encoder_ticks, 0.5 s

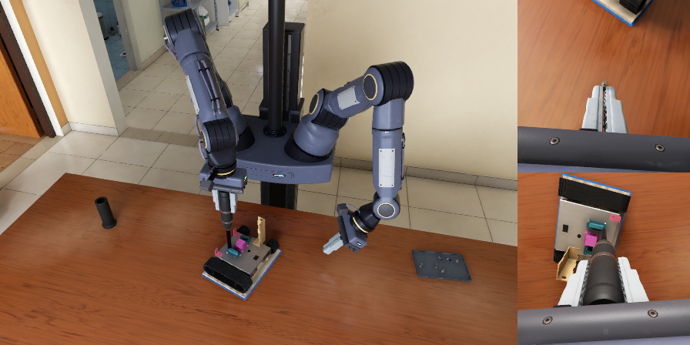R joints -32 41 -7 89 -16 61 35, 471 -25 230, 0 -1 -100, 0 -100 1, 32. L joints 13 45 -26 110 57 46 23, 406 255 59, 16 -59 -79, -97 -25 0, 2. Torso joints 535. Base. Camera 1143 244 915, -76 -20 -62, -24 97 -1
1686,2510,1970,3059,1870,2741,2449,32,2195,2556,1749,3301,2696,2570,2310,2,535,0,0,2048

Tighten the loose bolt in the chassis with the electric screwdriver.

1689,2513,1969,3064,1869,2731,2448,0,2194,2556,1749,3300,2695,2571,2311,0,534,0,0,2048
